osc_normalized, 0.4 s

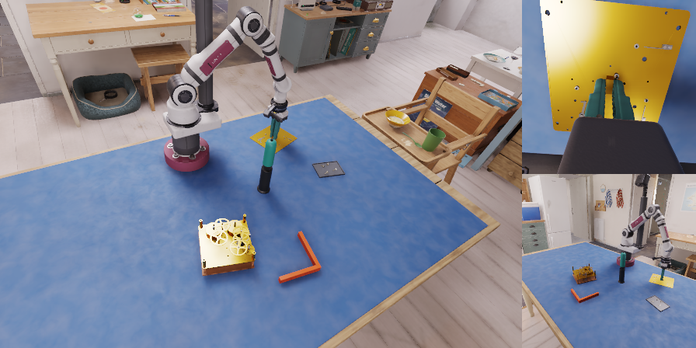R 40 380 16, 0 0 -100, 96 29 0, 8. Camera 864 -286 812, -57 43 -70, 51 85 11

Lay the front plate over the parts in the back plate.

[0.005, 0.001, 0.147, 0.000, 0.000, 0.000, 0.99]
